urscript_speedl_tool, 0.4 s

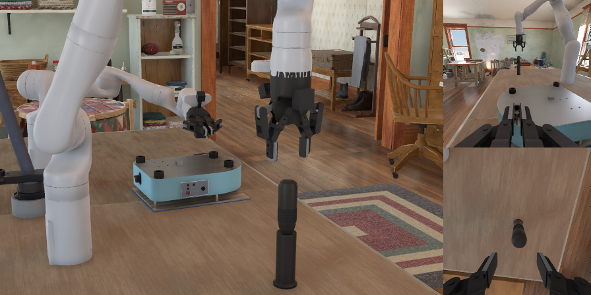R 127 286 1174, 0 100 0, 89 0 46, 62. L -42 413 1921, 25 10 -96, -97 0 -25, 8. Camera 565, 0 24 97, 100 -1 0

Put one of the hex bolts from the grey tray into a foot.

speedl(in_tool([0.000, 0.000, 0.000, 0.00, 0.00, 0.00]), a=5) # right
rq_move(70) # right
speedl(in_tool([0.004, 0.002, 0.131, -0.02, -0.01, -0.02]), a=5) # left
rq_move(237) # left
